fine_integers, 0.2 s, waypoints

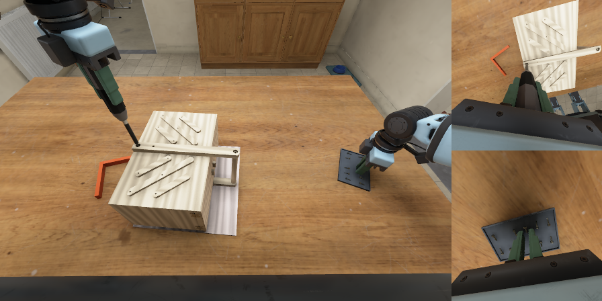R 527 -452 22, -1 0 -100, -89 46 1, 10. L 505 227 331, 0 0 -100, -51 -86 0, 29. Base. Camera 187 0 551, 62 0 -78, -1 -100 0
52741,-45184,2244,16320,-26770,-34,1029,50462,22667,33065,-30304,8261,70,2937,0,0,0

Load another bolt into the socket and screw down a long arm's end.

52741,-45085,1944,16325,-26767,-35,1029,50443,22662,33172,-30304,8259,63,21,0,0,0
